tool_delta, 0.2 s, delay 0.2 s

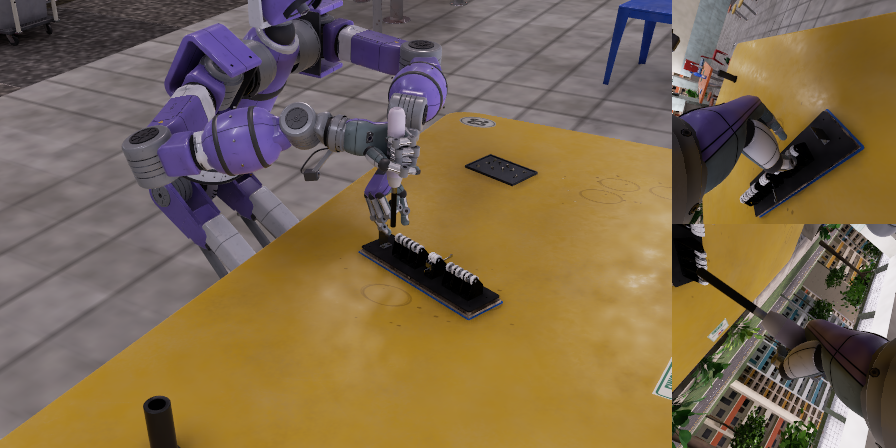R 111 609 1316, 53 6 -85, 84 6 53, 0, tips 35 65 102, 20 40 65, 5 40 64, -10 38 58. L 92 822 1505, 32 93 -19, 79 -15 60, 17, tips 15 -25 125, 15 -69 126, 7 -44 74, -10 -40 66. Base. Camera 905, -2 48 88, 100 3 0

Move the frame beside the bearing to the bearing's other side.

R500500500500501500500t500501500i501507494m500507495r500504498 L499503503507509498501t500501500i500500500m500500500r500500500 B500500500
